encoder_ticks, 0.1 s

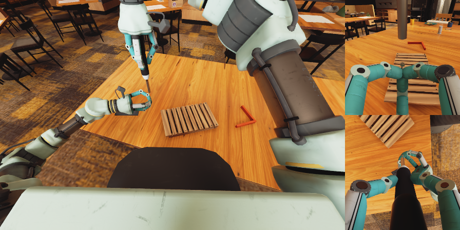R joints 110 -8 -77 62 -127 136 80, 477 114 384, -1 2 -100, -54 84 3, 22, tips 0 -17 146, 20 11 147, -16 8 147. L joints 28 53 -40 112 -62 38 -140, 473 113 191, 30 -95 -10, -81 -31 50, 0, tips 0 7 133, 7 -4 133, -7 -4 133. Torso joints 333. Base. Camera 99 6 598, 59 1 -81, 2 -100 0
3305,1961,1175,2748,607,3597,2962,22,0,-17,146,20,11,147,-16,8,147,2371,2654,1590,3318,1343,2484,459,0,0,7,133,7,-4,133,-7,-4,133,333,0,0,2048

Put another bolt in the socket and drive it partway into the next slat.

3273,1971,1180,2785,597,3576,2994,8,2,1,136,-10,-5,127,9,-3,131,2371,2654,1590,3318,1343,2484,459,0,0,4,130,2,0,129,-2,-1,129,333,0,0,2048
